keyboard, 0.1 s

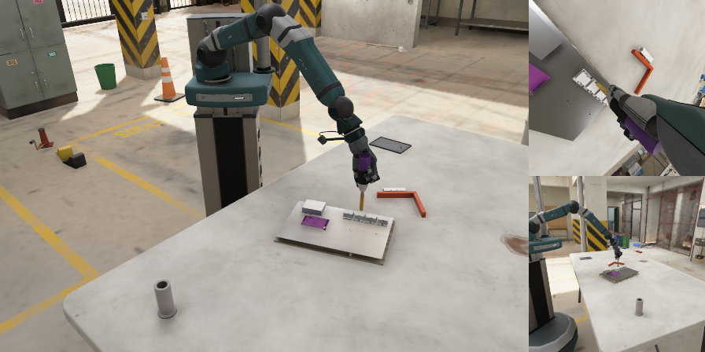R 278 650 1123, 5 51 -86, 65 64 41, 0, tips 72 92 78, 22 52 86, 5 42 73. Base. Camera 815, -2 48 88, 100 4 0

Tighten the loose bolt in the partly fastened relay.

-
